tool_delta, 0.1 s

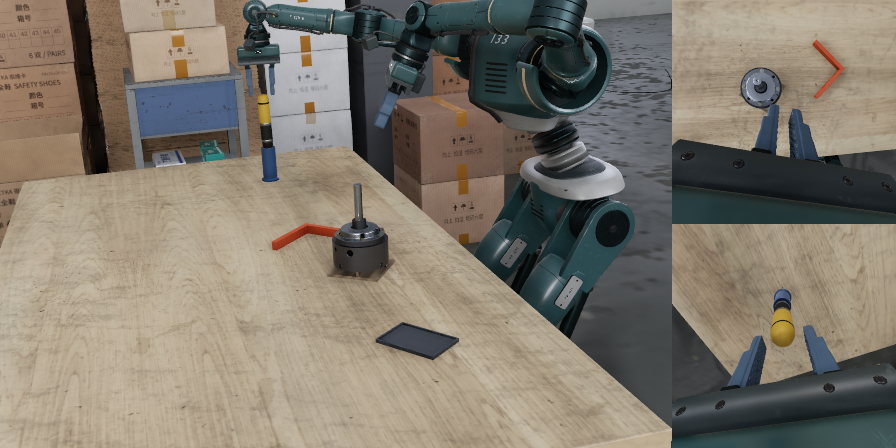R -223 412 2329, 0 100 -1, -100 0 -6, 46. L 68 368 1683, -43 90 1, 2 0 100, 14. Base. Camera 660, -2 32 95, 100 6 0

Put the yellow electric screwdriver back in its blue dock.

R500499482500500500500 L500500500 B500500500
